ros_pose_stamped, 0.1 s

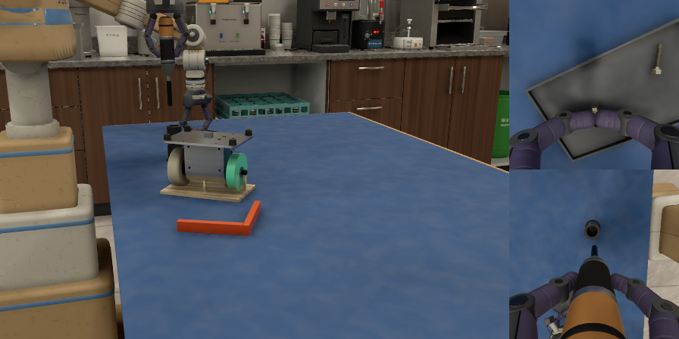R 349 -18 1043, 1 1 -100, -99 12 -1, 29, tips 0 -23 146, 0 23 146. L 470 259 762, 1 0 -100, -93 -37 -1, 0, tips 0 9 130, 0 -6 130. Base. Camera 157 -1473 1139, 27 92 -27, 96 -28 0
right_pose: {position: {x: 0.3489, y: -0.0175, z: 1.0431}, orientation: {x: -0.662, y: 0.749, z: 0.001, w: 0.008}}
right_gripper: {position: 0.0293}
right_thumb: {thumb_x: 0.0000, thumb_y: -0.0229, thumb_z: 0.1459}
right_index: {index_x: 0.0000, index_y: 0.0229, index_z: 0.1460}
left_pose: {position: {x: 0.4699, y: 0.2592, z: 0.7621}, orientation: {x: -0.827, y: 0.563, z: -0.001, w: 0.003}}
left_gripper: {position: 0.0000}
left_thumb: {thumb_x: 0.0000, thumb_y: 0.0086, thumb_z: 0.1296}
left_index: {index_x: 0.0000, index_y: -0.0057, index_z: 0.1304}
base: {forward: 0.0000, left: 0.0000, turn_left: 0.000}

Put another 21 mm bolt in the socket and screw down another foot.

right_pose: {position: {x: 0.3488, y: -0.0176, z: 1.0443}, orientation: {x: -0.662, y: 0.749, z: 0.002, w: 0.009}}
right_gripper: {position: 0.0143}
right_thumb: {thumb_x: 0.0000, thumb_y: 0.0014, thumb_z: 0.1359}
right_index: {index_x: 0.0000, index_y: -0.0109, index_z: 0.1291}
left_pose: {position: {x: 0.4690, y: 0.2588, z: 0.7678}, orientation: {x: -0.826, y: 0.563, z: -0.001, w: 0.003}}
left_thumb: {thumb_x: 0.0000, thumb_y: 0.0050, thumb_z: 0.1276}
left_index: {index_x: 0.0000, index_y: 0.0008, index_z: 0.1269}
base: {forward: 0.0000, left: 0.0001, turn_left: 0.000}
